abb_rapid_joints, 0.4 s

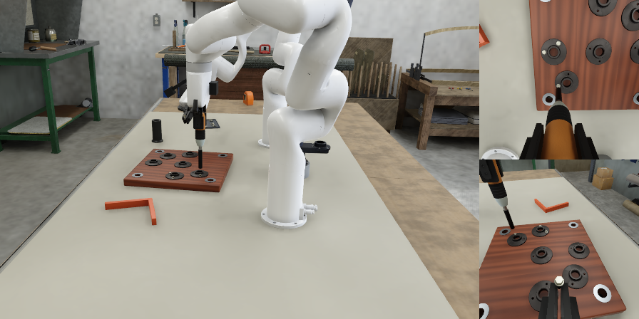R joints 29 -15 -30 160 80 52 41, 392 -166 153, 22 85 -48, 97 -25 0, 3. L joints 57 -26 -15 143 -7 62 40, 315 108 216, 0 -1 -100, -11 -99 1, 31. Camera 164 1414 565, 2 -94 -34, -100 -3 2
T_ROB_R: MoveAbsJ [29.3,-15.3,-29.7,159.5,79.6,52.2,40.8], vmax, fine, tool0;
T_ROB_R: g_MoveTo 3.0;
T_ROB_L: MoveAbsJ [57.1,-26.0,-14.9,143.1,-6.7,62.3,40.5], vmax, fine, tool0;
T_ROB_L: g_MoveTo 31.0;

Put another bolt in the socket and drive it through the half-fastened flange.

T_ROB_R: g_MoveTo 0.0;
T_ROB_L: MoveAbsJ [58.7,-26.4,-16.1,142.0,-7.3,63.7,41.0], vmax, fine, tool0;
T_ROB_L: g_MoveTo 19.6;
